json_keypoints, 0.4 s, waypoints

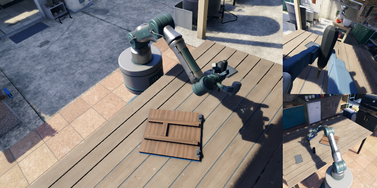R 672 48 962, -4 94 -34, 100 4 0, 29. Base. Camera 1053 -800 1770, -57 40 -72, 69 71 -15
{"arm": {"points": [676.5, -64.4, 1002.8, 647.8, 47.4, 962.0, 696.5, 49.2, 961.9]}, "base": [0.0, 0.0, 0.000]}

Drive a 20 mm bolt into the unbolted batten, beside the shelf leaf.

{"arm": {"points": [660.2, 100.2, 1004.6, 614.6, 203.6, 962.9, 633.6, 210.0, 962.9]}}
